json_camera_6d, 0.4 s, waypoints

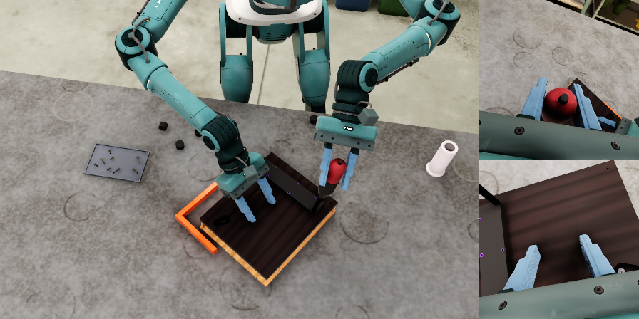R 48 111 1122, 43 80 43, -71 59 -38, 56. L 185 44 953, -20 98 9, -98 -20 0, 33. Base. Camera 1830, 0 -54 -84
{"right": {"position": [0.048, 0.111, 1.122], "rotation": [0.557, 0.139, -0.819, -0.710, 0.590, -0.383], "gripper": 0.056}, "left": {"position": [0.185, 0.044, 0.953], "rotation": [-0.020, 0.083, -0.996, -0.980, -0.200, 0.003], "gripper": 0.033}, "base": [0.000, 0.000, 0.000]}

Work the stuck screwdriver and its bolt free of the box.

{"right": {"position": [0.048, 0.121, 1.136], "rotation": [0.566, 0.157, -0.809, -0.711, 0.590, -0.383], "gripper": 0.056}, "left": {"position": [0.187, 0.049, 0.954], "rotation": [-0.034, 0.089, -0.995, -0.983, -0.183, 0.017], "gripper": 0.010}, "base": [0.000, 0.000, -0.001]}
